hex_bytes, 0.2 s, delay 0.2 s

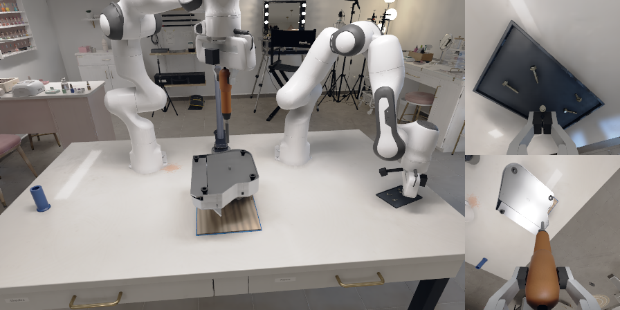R -23 180 788, 1 100 2, 67 1 -74, 35. L 670 663 922, 0 100 0, 43 0 90, 2. Camera 695, -1 47 88, 100 2 0

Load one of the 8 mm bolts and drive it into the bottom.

800800800800800800B089A56E47568628DA796F46
